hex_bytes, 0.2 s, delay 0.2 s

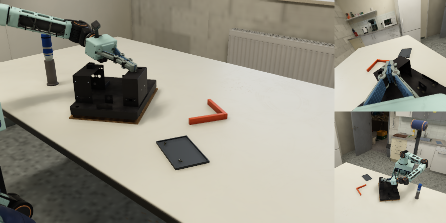R -121 360 1135, 74 26 -62, -65 0 -76, 0. Base. Camera 514, 0 42 91, 100 0 0

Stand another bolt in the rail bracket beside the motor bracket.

8008057F6800800800FF9800800800
